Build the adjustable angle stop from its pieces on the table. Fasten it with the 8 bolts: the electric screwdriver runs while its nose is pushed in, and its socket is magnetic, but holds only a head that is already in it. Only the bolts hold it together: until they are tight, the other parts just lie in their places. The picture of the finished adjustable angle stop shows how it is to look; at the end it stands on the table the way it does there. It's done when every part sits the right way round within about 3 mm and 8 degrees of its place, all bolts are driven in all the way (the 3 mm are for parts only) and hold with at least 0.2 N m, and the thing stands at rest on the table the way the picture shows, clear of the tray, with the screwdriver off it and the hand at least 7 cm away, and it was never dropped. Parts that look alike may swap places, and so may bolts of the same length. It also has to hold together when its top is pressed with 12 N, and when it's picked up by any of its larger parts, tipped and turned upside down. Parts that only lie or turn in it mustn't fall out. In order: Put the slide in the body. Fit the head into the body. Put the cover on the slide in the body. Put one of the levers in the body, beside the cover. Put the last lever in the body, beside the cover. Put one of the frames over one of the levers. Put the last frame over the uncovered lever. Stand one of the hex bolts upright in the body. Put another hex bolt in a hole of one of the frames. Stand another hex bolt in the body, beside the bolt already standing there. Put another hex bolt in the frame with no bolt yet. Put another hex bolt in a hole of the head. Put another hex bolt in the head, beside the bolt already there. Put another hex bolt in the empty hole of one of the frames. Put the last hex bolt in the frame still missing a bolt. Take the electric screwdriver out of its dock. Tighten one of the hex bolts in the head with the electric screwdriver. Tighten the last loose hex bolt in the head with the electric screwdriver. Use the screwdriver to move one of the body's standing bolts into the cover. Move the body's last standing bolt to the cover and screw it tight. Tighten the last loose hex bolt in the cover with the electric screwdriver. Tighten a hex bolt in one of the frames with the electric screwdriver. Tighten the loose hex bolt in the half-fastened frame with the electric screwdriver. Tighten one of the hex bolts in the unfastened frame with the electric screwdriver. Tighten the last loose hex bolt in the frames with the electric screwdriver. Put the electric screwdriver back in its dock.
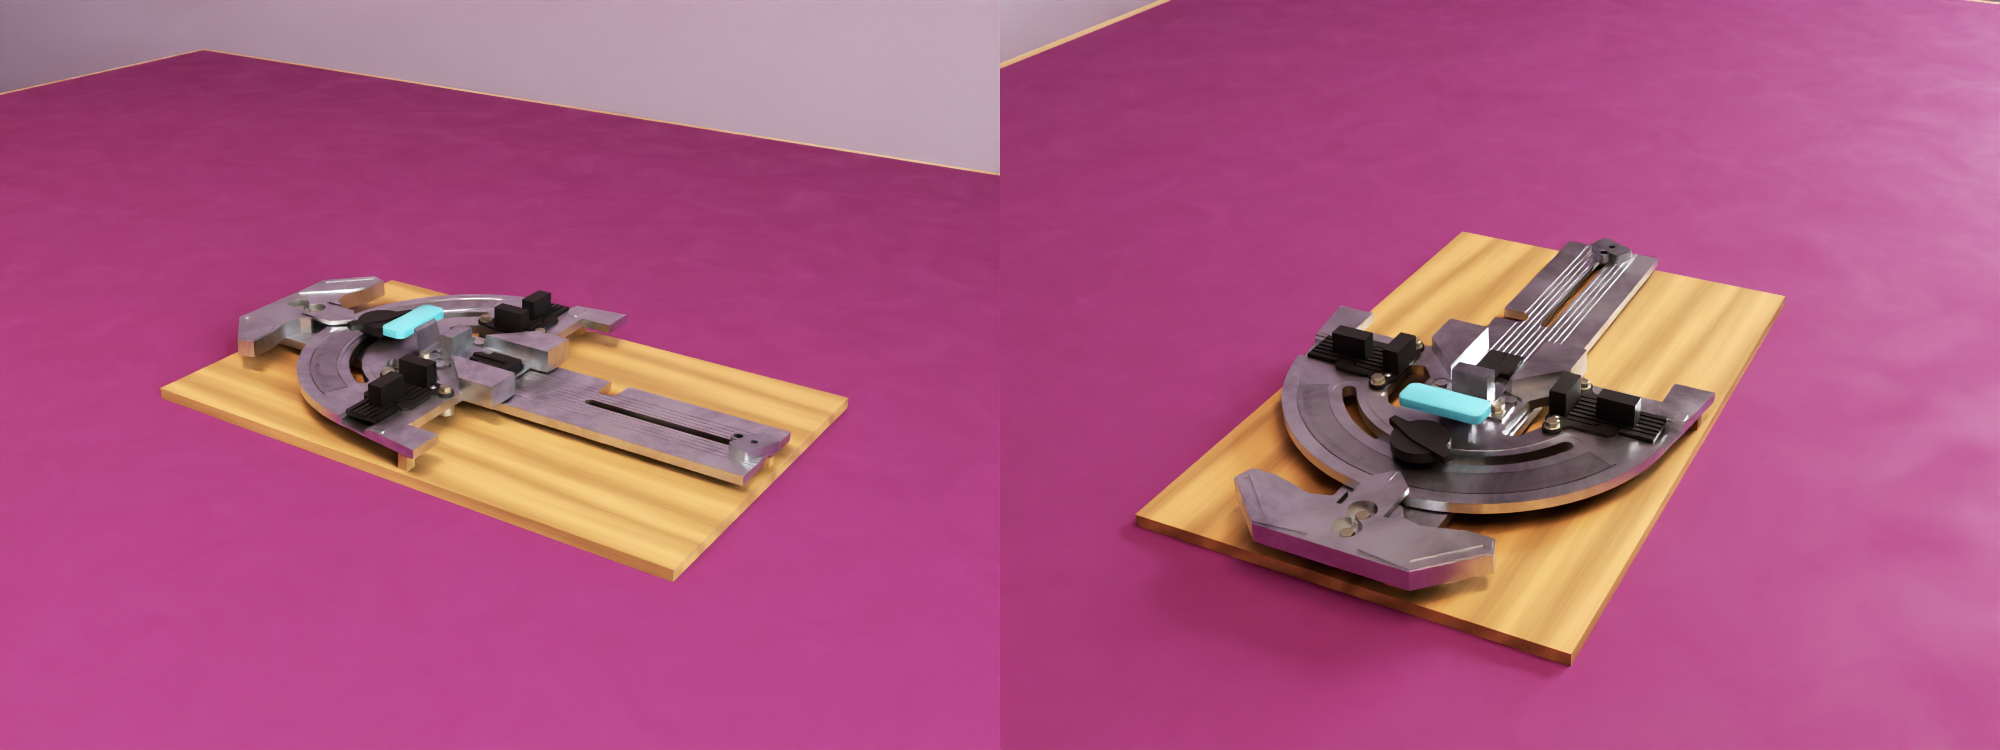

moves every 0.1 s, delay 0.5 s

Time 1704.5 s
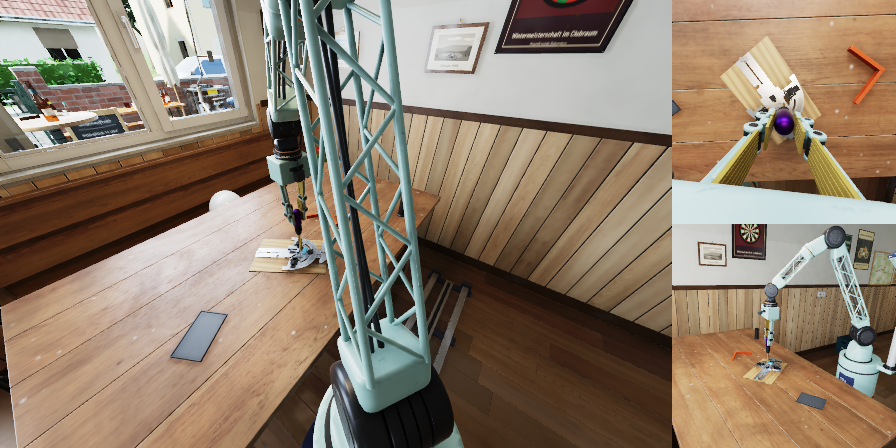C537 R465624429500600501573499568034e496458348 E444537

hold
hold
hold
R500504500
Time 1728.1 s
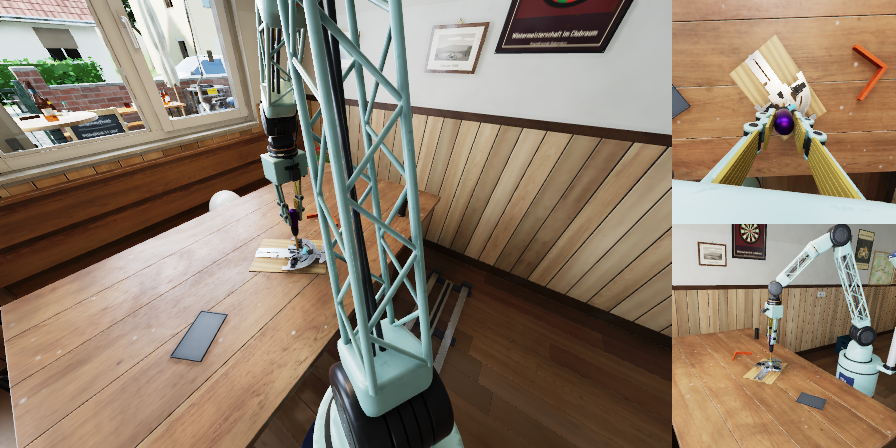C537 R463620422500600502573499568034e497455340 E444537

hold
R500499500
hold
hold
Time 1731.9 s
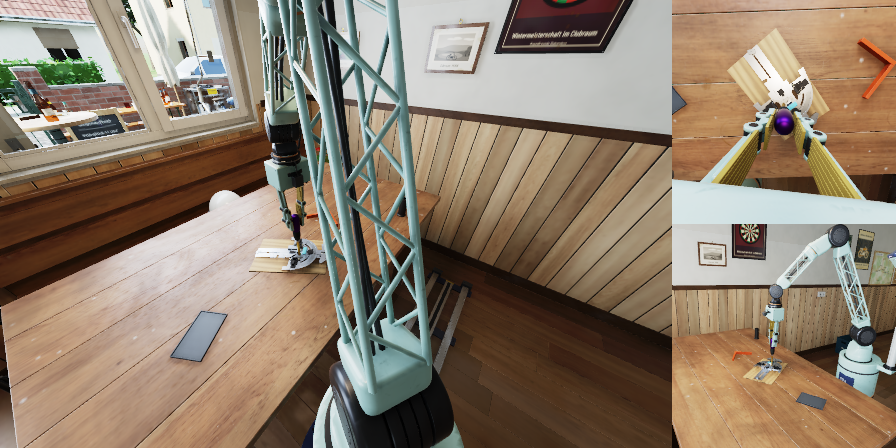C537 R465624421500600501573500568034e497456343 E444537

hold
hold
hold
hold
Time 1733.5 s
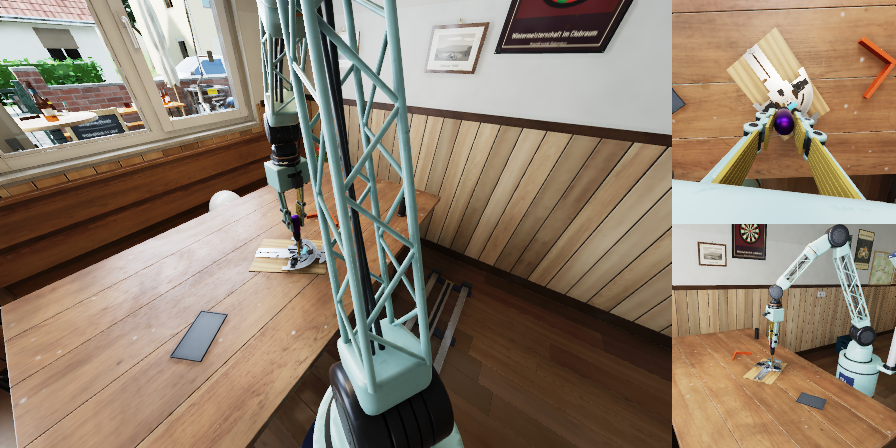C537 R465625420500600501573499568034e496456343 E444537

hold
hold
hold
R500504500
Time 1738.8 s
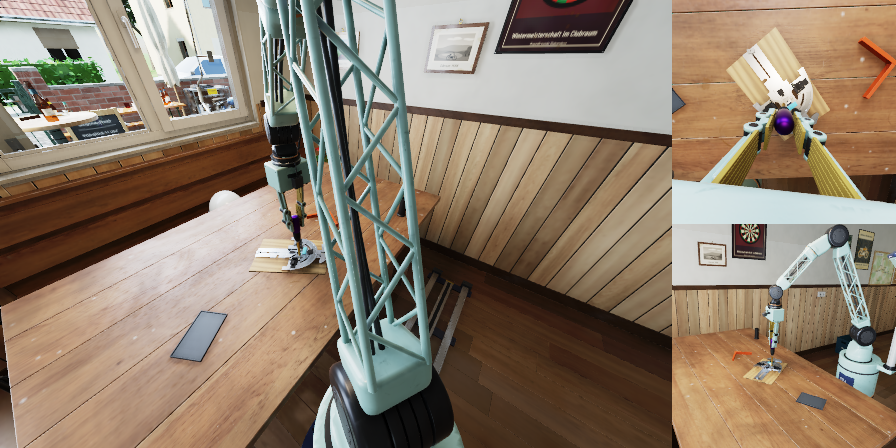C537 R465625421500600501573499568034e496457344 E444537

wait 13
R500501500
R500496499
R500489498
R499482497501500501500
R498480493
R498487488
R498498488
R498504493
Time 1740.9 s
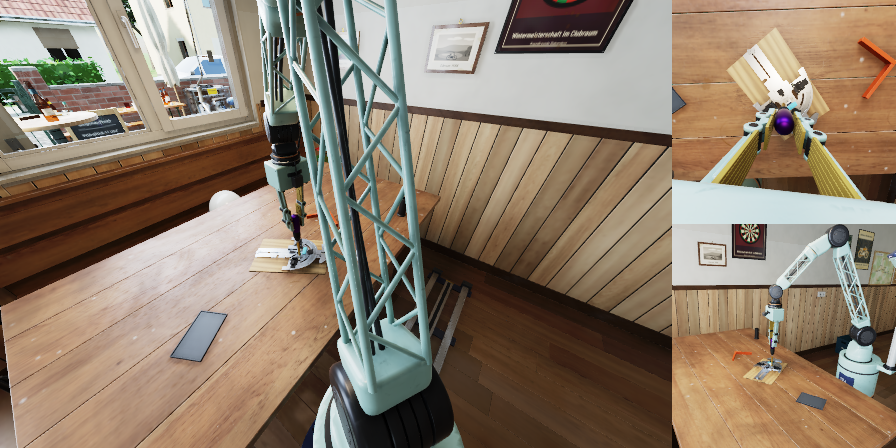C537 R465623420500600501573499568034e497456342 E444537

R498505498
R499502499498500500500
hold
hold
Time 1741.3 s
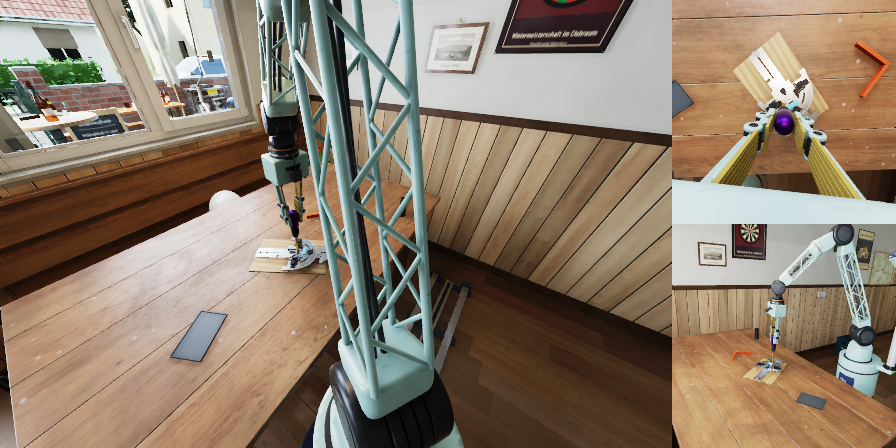C537 R464618416500600502573499568034e499453335 E444537

hold
hold
hold
hold
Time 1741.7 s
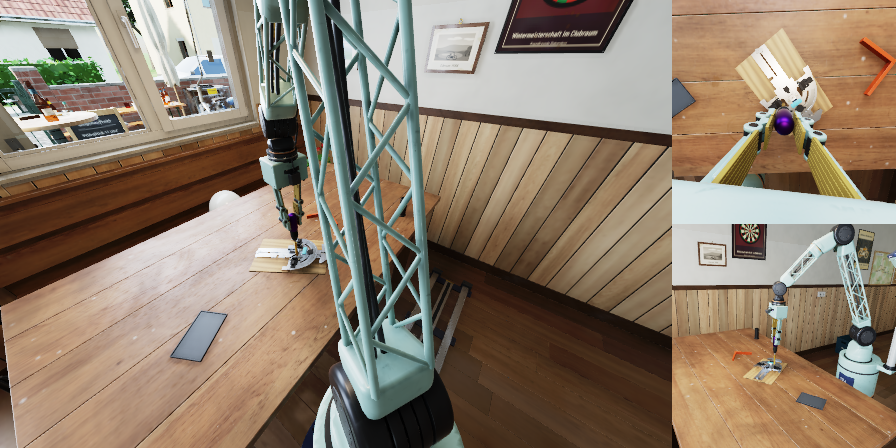C537 R463619415500600501573500568034e498453337 E444537

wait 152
R501500499
R503501497
R505502495501500500500
R505504495
R503504496
R501502499500500499500
hold
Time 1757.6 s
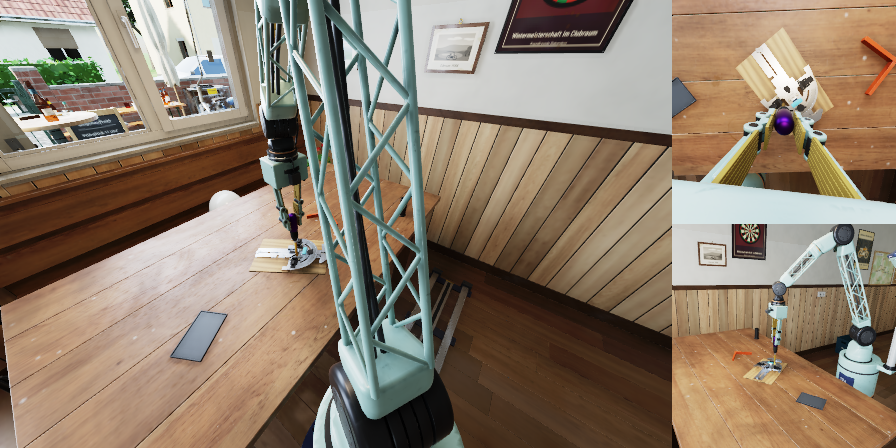C537 R464620415500600501573500568034e498453336 E444537

hold
hold
hold
hold
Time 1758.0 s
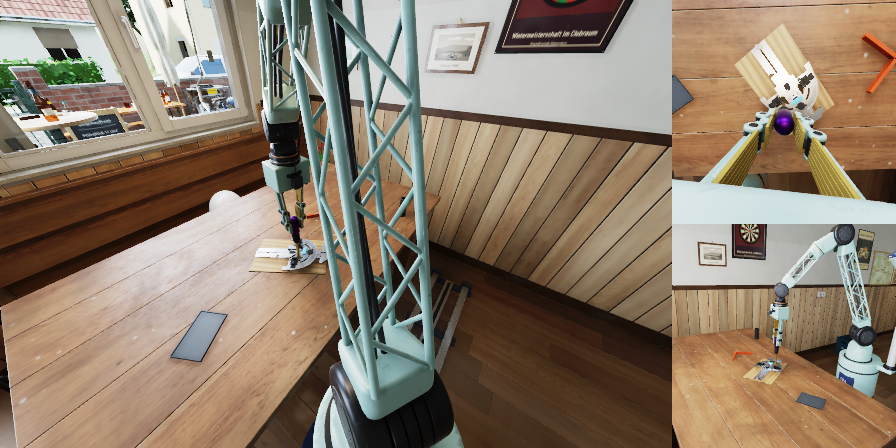C537 R465622413500600502573499568034e499453336 E444537

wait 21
R500500500
R500502500
R500503500
R500504500
R501504500
R501505500
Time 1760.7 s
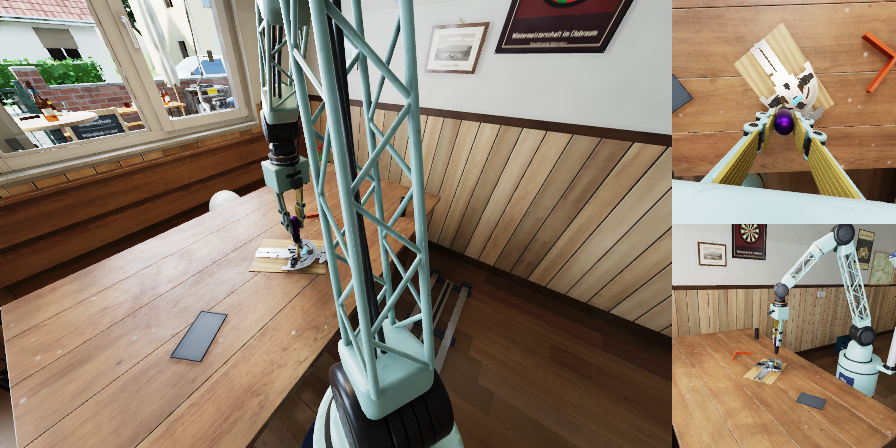C537 R465622413500600502573499568034e499453336 E444537

R500504500
R500504500
hold
R500504500
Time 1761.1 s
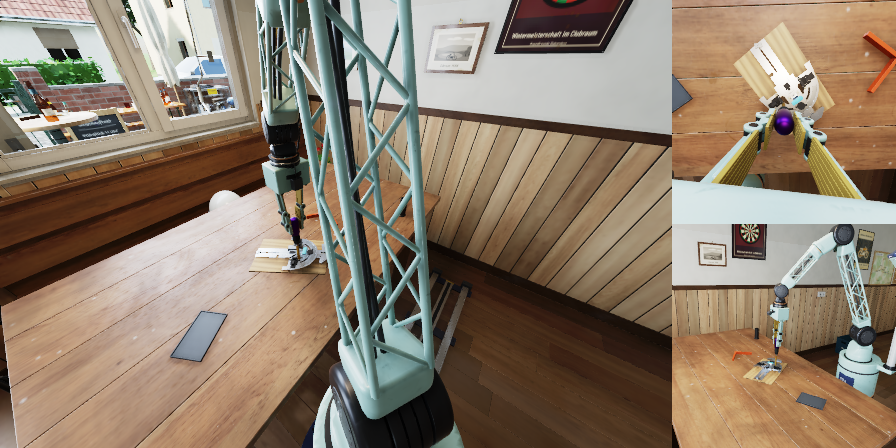C537 R465623413500600501573499568034e498453337 E444537

hold
R500504500
hold
R500504500
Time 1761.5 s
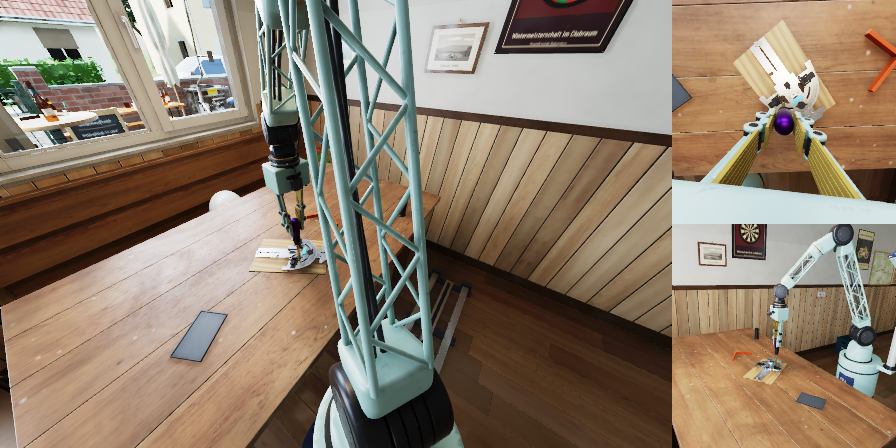C537 R465623413500600500573500568034e498454338 E444537

R500504499
hold
hold
R500504500
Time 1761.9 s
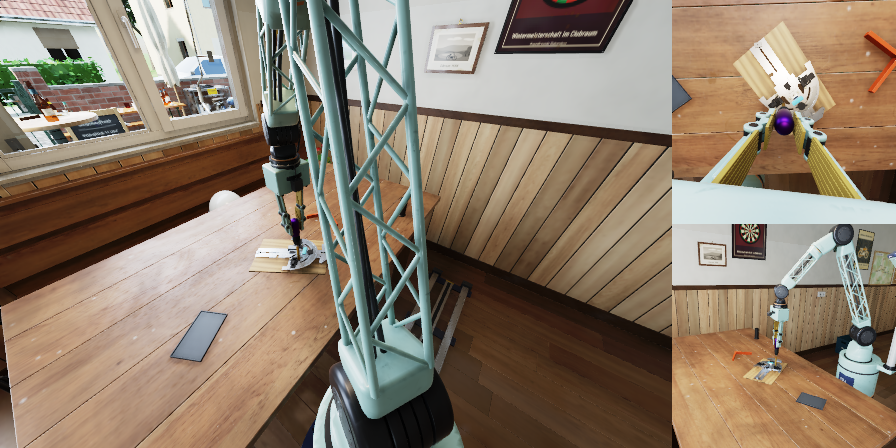C537 R465624413500600501573499568034e498454338 E444537

hold
hold
hold
R500504499
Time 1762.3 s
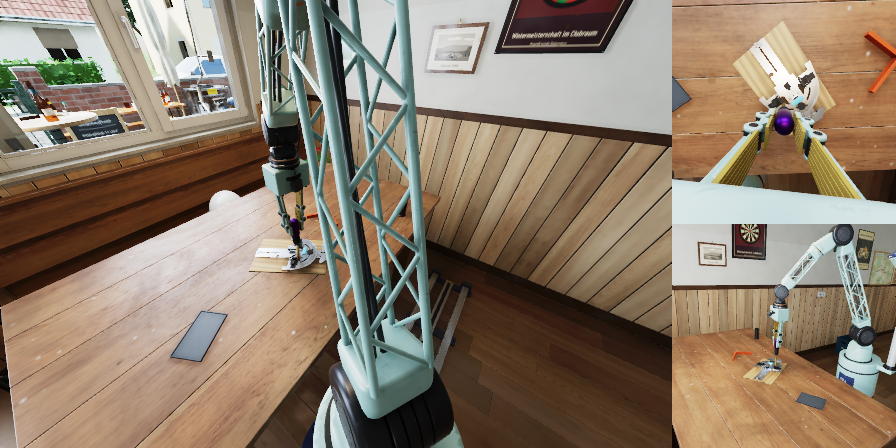C537 R465624413500600502573499568034e498454338 E444537

hold
hold
R500504500
hold
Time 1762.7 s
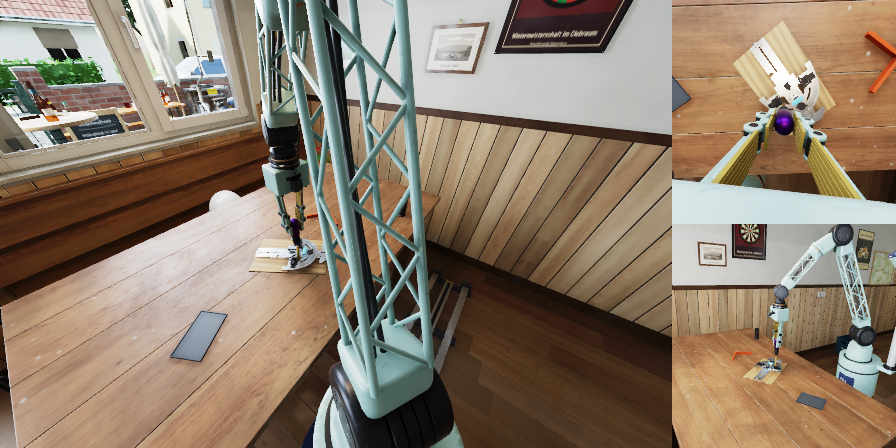C537 R465624413500600501573499568034e498454338 E444537

hold
hold
hold
R500504500
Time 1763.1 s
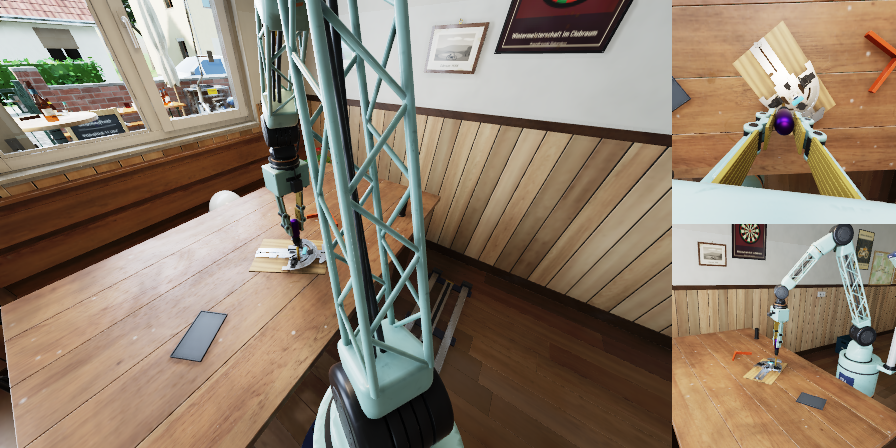C537 R465624413500600502573499568034e498454338 E444537

hold
hold
hold
hold
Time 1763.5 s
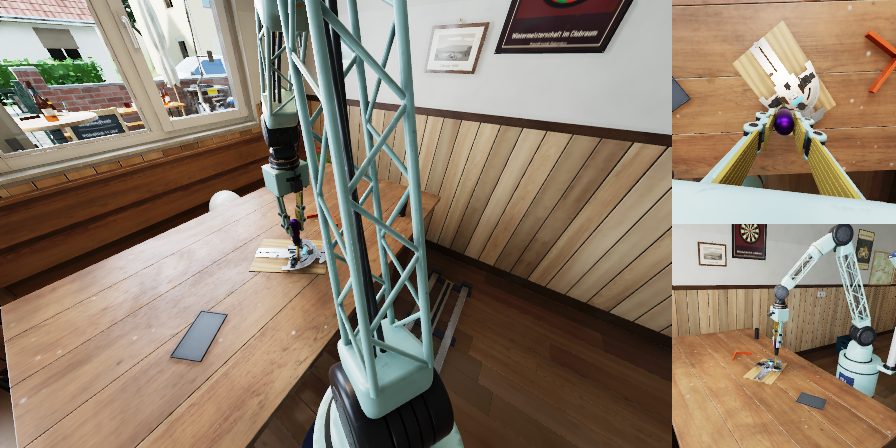C537 R465624413500600502573499568034e498454338 E444537

R500504499
hold
R500504500
hold
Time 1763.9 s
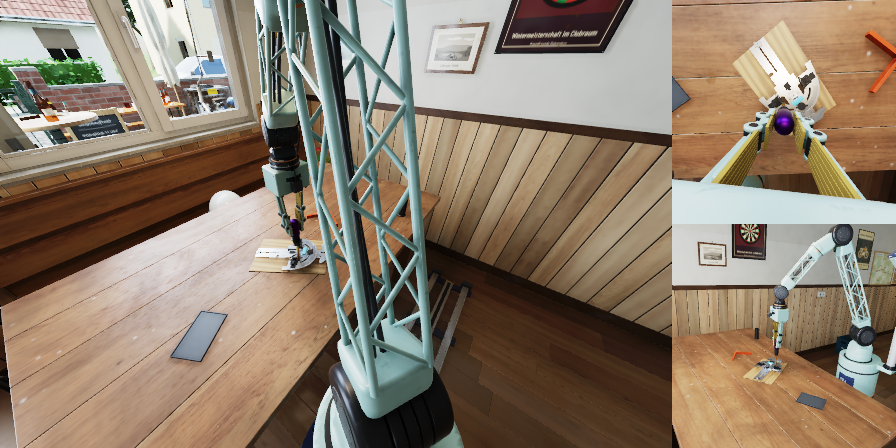C537 R465625413500600501573499568034e497454338 E444537

R500504500
hold
hold
R500504500
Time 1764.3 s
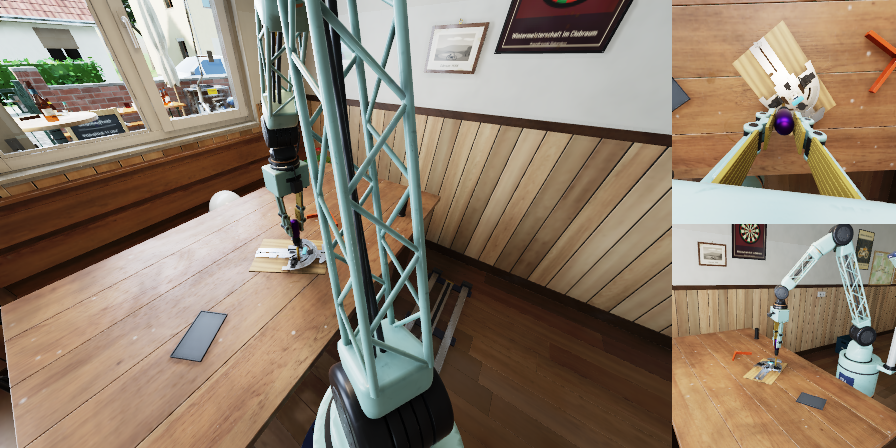C537 R465625413500600502573499568034e497454338 E444537

hold
hold
hold
R500504500
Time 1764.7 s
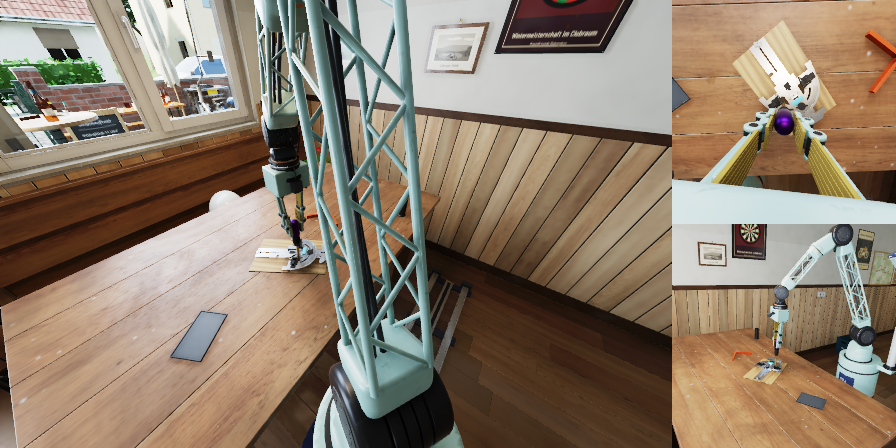C537 R465625413500600502573499568034e498454338 E444537

hold
hold
hold
R500505499
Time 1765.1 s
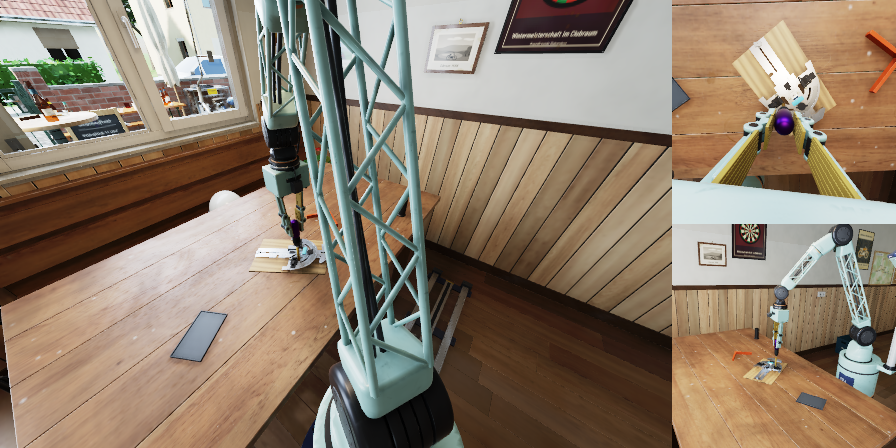C537 R465625413500600502573499568034e497454338 E444537

hold
hold
R500505500
hold
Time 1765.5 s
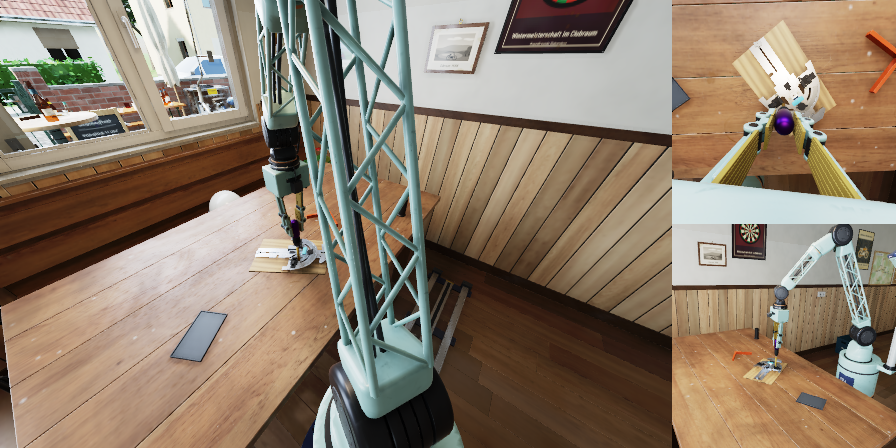C537 R465625413500600502573499568034e497454338 E444537

hold
hold
hold
hold
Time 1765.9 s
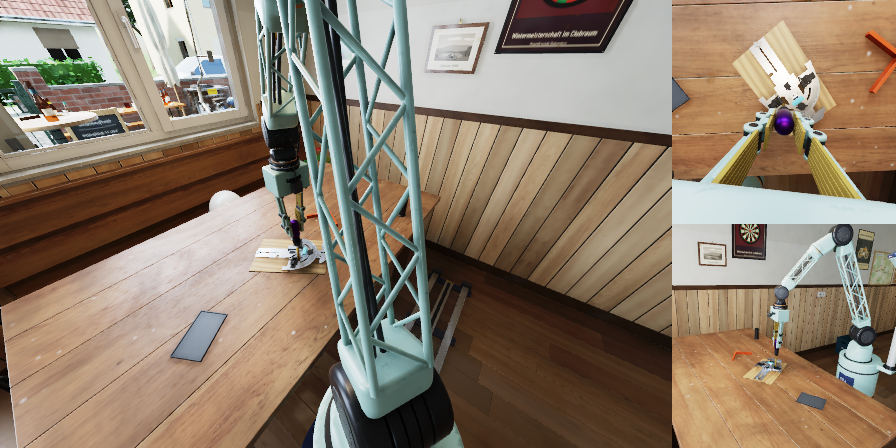C537 R465625413500600502573499568034e497454338 E444537

hold
hold
hold
hold
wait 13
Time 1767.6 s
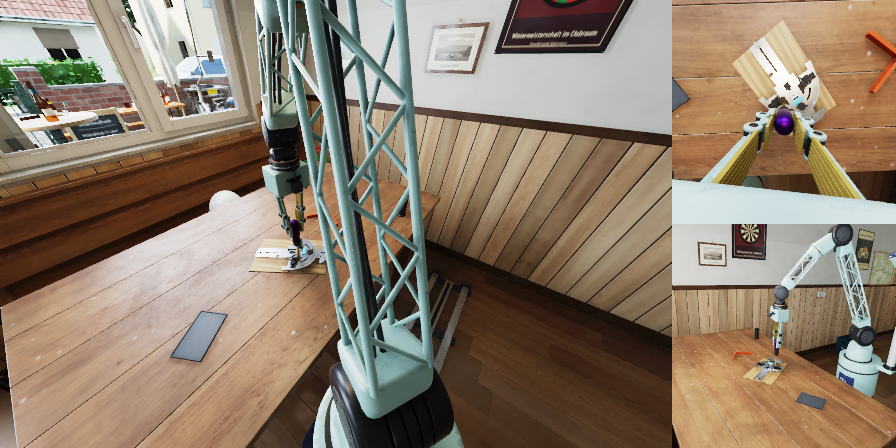C537 R465625413500600502573499568034e497454338 E444537

hold
hold
hold
hold
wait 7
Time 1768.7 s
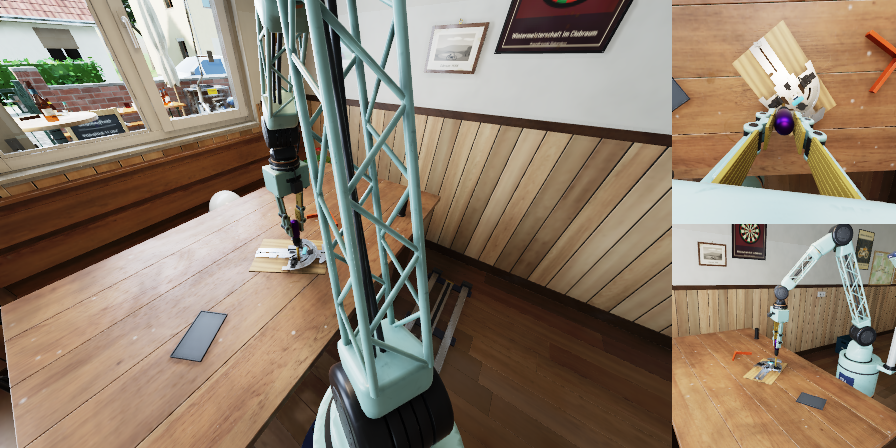C537 R465625413500600502573499568034e497454338 E444537

hold
hold
hold
hold
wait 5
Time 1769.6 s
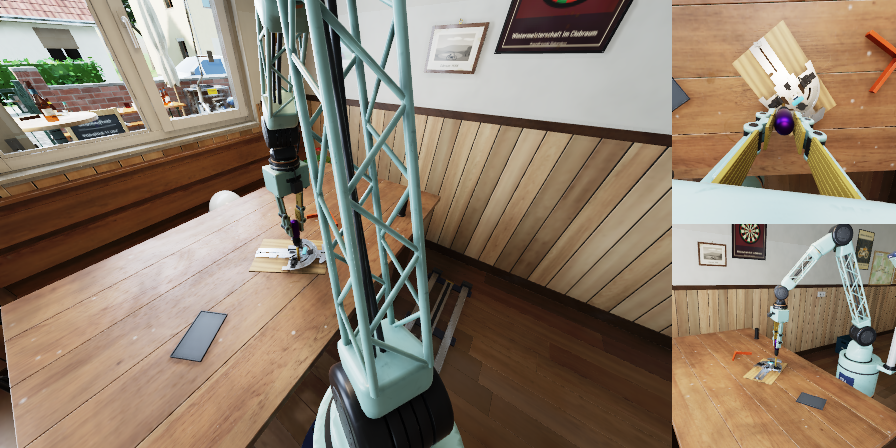C537 R465625413500600502573499568034e497454338 E444537

hold
hold
hold
hold
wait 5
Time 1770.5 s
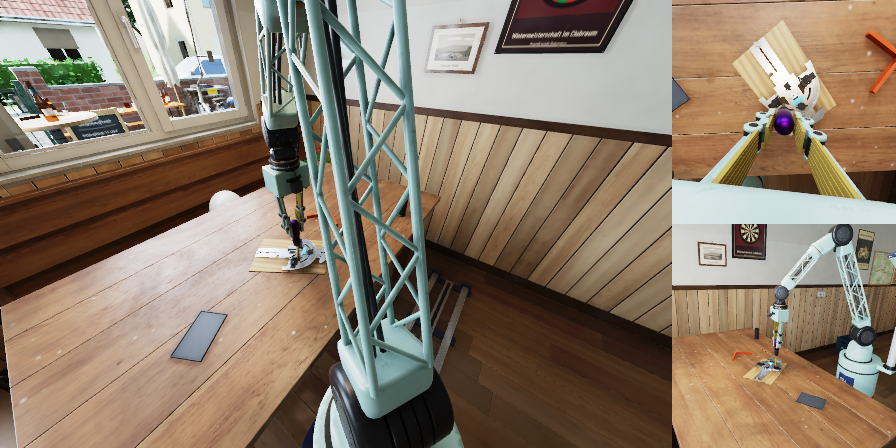C537 R465625413500600502573499568034e497454338 E444537

hold
hold
hold
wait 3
R500502500
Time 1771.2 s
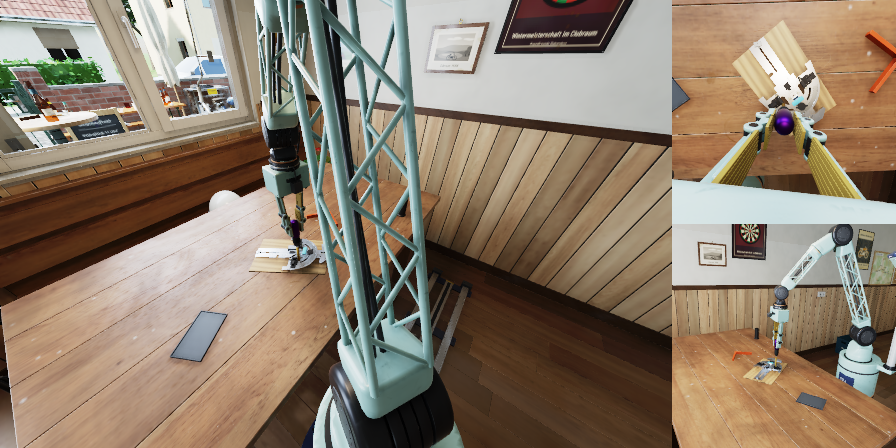C537 R465625413500600502573499568034e497454338 E444537

R501496500
R499487500
R494479501502500501500
R486477503
R476487506
R473500507
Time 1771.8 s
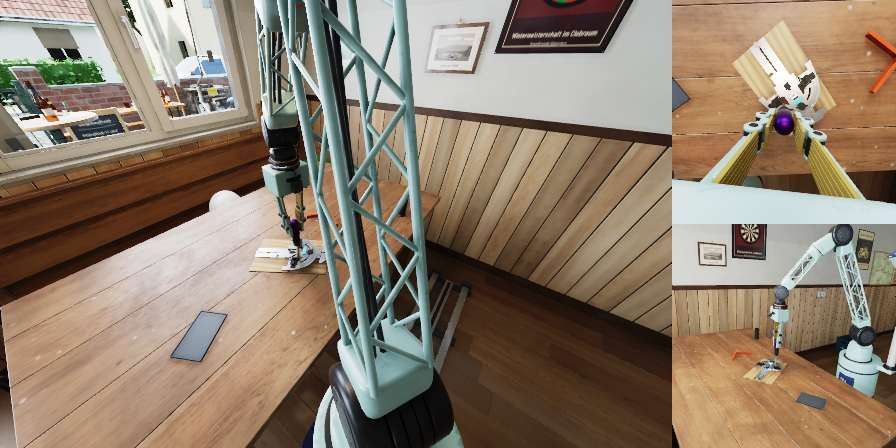C537 R465624413500600501573499568034e498454338 E444537

R481507504498500500500
R491506502
R497503501
hold
